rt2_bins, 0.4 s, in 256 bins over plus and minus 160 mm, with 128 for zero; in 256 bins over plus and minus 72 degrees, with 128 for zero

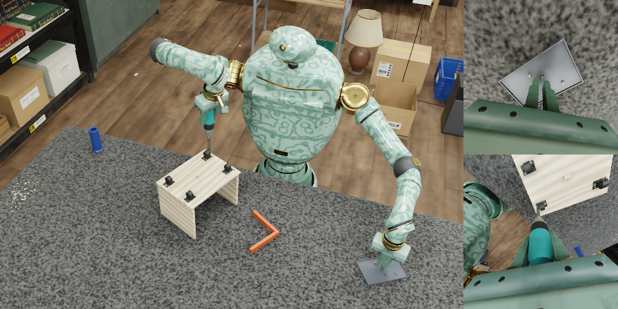R 393 -228 1096, -11 -20 -97, 87 -50 0, 37. L 560 462 785, 0 0 -100, 23 97 0, 9. Base. Camera 1602 268 2087, -71 -24 -66, -33 94 2

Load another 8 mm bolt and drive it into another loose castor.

0 128 128 125 128 128 128 255 128 128 126 128 128 128 233 128 128 128
